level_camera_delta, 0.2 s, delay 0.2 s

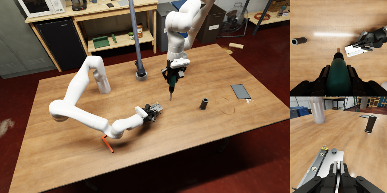R 17 850 586, 65 41 64, 70 0 -72, 5. L 121 587 618, 1 100 -1, -96 0 -26, 35. Camera 923, -4 76 65, 100 5 0

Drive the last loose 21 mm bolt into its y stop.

R500505500499500501502 L439529537500500500490
